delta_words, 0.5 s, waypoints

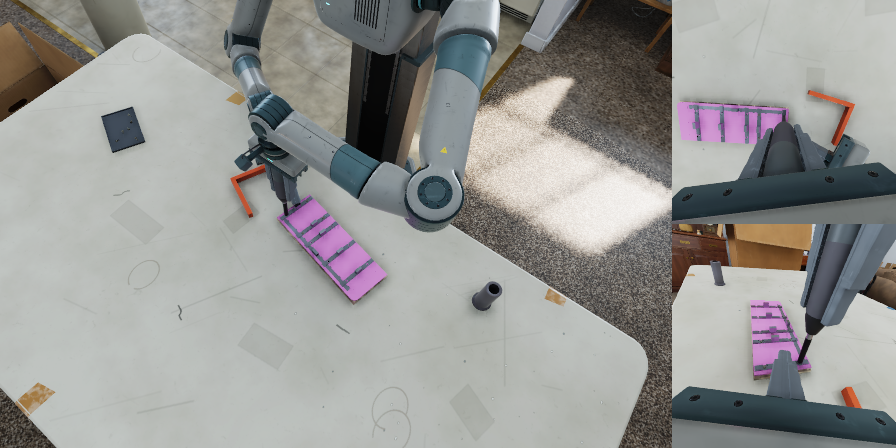R -78 1009 610, 34 48 -81, -92 -1 -39, 0. L -102 914 579, 1 100 1, -80 0 60, 37. Base. Camera 1056, 3 88 47, 100 -3 0

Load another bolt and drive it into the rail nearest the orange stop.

R down 5 away 1 tipaway 1 L left 1 down 8 away 2 close 37 B500500500
